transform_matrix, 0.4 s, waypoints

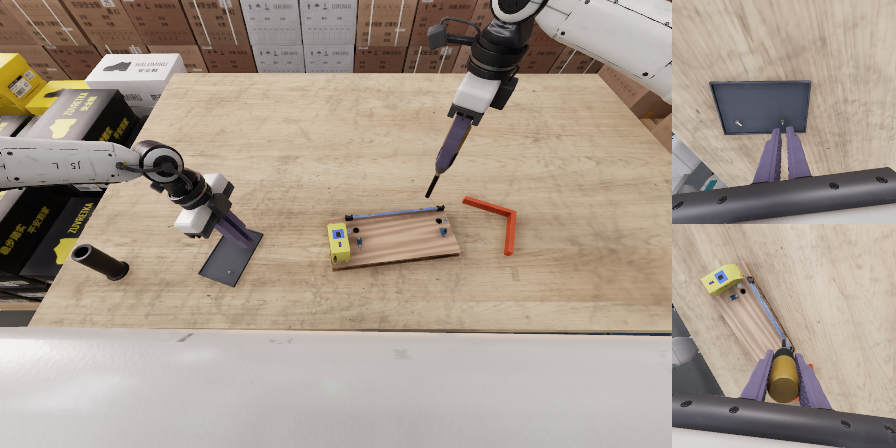R 530 -214 222, 0 0 -100, 86 -50 0, 34. L 430 220 35, -6 -30 -95, 98 -18 0, 10. Base. Camera 138 1 597, 52 1 -85, 1 -100 0
right matrix: 0.502 0.865 0.002 0.530 0.865 -0.502 0.000 -0.214 0.000 0.001 -1.000 0.222; gripper: 0.034
left matrix: 0.169 0.984 -0.058 0.430 0.936 -0.179 -0.302 0.220 -0.308 -0.003 -0.952 0.035; gripper: 0.010
base: 0.000 0.000 0.000

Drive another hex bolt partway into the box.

right matrix: 0.503 0.864 0.002 0.531 0.864 -0.503 0.000 -0.214 0.001 0.002 -1.000 0.223; gripper: 0.024
left matrix: 0.163 0.985 -0.055 0.431 0.937 -0.172 -0.303 0.220 -0.308 -0.002 -0.951 0.032
base: 0.000 0.000 -0.001
